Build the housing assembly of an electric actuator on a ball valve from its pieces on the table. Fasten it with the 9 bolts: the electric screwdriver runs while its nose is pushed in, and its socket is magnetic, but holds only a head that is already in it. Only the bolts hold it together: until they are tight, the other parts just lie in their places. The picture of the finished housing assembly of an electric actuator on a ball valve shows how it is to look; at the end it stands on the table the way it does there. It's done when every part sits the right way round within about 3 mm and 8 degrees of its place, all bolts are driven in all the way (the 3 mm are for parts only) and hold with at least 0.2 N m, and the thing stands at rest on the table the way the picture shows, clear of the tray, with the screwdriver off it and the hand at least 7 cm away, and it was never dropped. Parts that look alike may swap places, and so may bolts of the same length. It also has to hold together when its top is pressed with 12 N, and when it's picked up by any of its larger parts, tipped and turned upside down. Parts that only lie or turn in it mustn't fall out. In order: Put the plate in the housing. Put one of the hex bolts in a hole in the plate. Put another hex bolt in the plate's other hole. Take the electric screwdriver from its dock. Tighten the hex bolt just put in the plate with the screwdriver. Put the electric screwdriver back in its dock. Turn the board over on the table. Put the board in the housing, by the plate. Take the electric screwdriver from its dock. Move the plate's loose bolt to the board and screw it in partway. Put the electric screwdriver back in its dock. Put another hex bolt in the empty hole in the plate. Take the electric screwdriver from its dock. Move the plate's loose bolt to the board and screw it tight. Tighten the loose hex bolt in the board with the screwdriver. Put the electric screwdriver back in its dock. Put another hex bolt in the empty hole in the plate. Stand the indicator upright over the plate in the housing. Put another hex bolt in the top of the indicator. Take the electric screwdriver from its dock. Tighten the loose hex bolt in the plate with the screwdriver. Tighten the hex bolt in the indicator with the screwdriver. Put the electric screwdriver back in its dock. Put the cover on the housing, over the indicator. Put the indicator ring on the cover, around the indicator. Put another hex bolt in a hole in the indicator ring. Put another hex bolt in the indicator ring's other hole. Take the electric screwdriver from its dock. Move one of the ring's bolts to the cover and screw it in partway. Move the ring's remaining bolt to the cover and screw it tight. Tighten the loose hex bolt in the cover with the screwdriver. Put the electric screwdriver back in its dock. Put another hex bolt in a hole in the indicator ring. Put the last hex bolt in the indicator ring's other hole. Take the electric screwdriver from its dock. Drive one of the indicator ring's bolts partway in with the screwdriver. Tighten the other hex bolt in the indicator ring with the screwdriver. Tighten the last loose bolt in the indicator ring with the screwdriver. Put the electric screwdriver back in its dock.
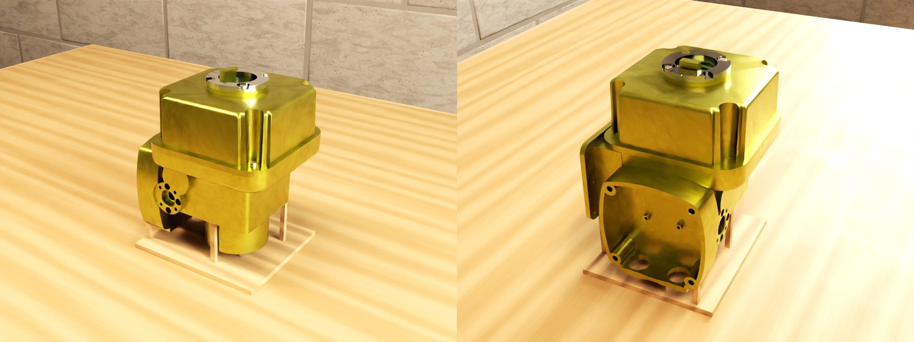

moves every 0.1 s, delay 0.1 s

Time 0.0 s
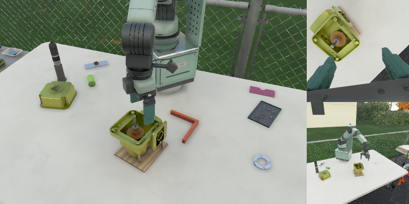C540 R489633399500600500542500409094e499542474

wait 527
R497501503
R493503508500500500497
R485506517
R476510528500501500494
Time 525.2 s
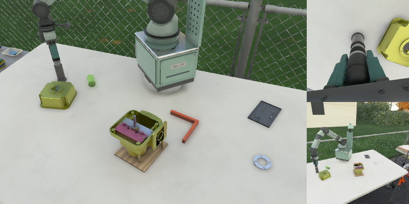C540 R379666538501600500542499409036e436550549

R500483500
R499470499
R499461498
R498455499
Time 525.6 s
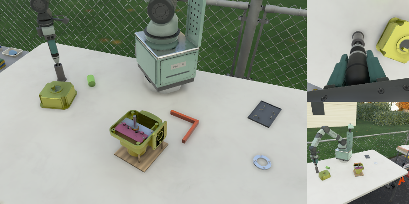C540 R379657538501600500542500409036e439547548

R500453499500501499500
R503450497501504498500
R508450493502507496500
R512448489502510494500
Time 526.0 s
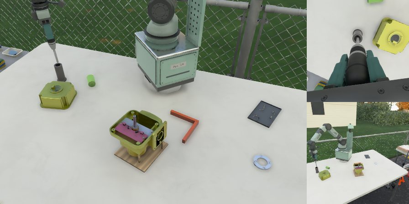C540 R380638537503600501538500408036e447539547

R515451486502511494500
R519456482502512494500
R523466478502513494500
R529476474501513494500
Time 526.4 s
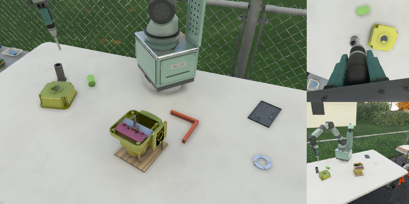C540 R387618530512599503523500403036e454532542

R533486469501512495500
R538493463500513496500
R540498461500513496500
R539500460500513496500
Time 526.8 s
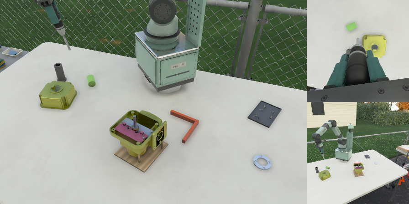C540 R401614517518598501504500400036e462527537

R538500460500512496500
R539500459499512496500
R538500460499512496500
R538499459499513496500
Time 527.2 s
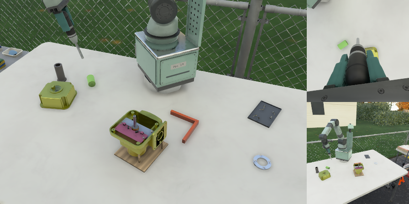C540 R417614500524597497486500401036e470523532

R538498459500513497500
R538497459499513497500
R537497460499512498500
R538497460499512499500
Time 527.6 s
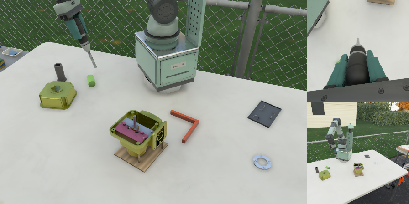C540 R433614482527596491468500405036e477521529

R537498459500512500500
R537498459501513501500
R536499461501513502500
R537499460501512503500
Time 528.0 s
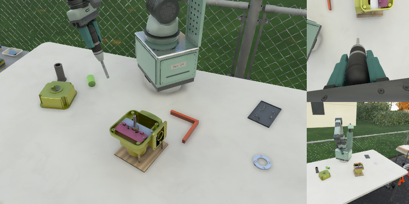C540 R449613465524596487451501413036e484519525

R537500459502512504500
R537500460503512504500
R537500461503513504500
R536500463503513503500e501504484
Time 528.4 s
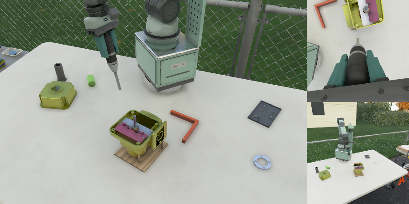C540 R464614448516598488437500422036e488519521

R536500462503513503500
R537500462503513503500
R537500461503513504500
R536500462503513503500
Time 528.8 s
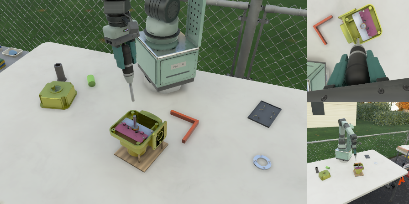C540 R479614432509599490424500435036e489521512

R535503463504513503500
R529512470505512503500
R521520478504511503500
R513524487504509502500
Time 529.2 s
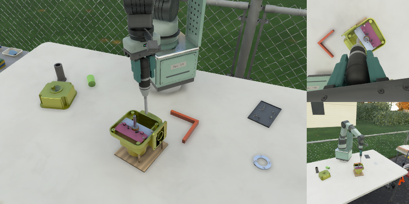C540 R492618418502600496413500450036e491526498

R507523492503507502500
R503517497502505501500
R502509498
R501503499501501500500
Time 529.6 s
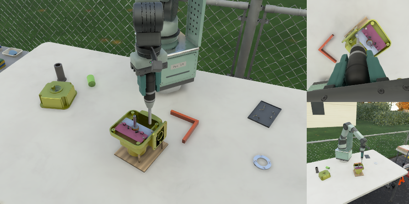C540 R495626415500600500409500458036e492531489

hold
hold
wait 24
R500501500
R501503499
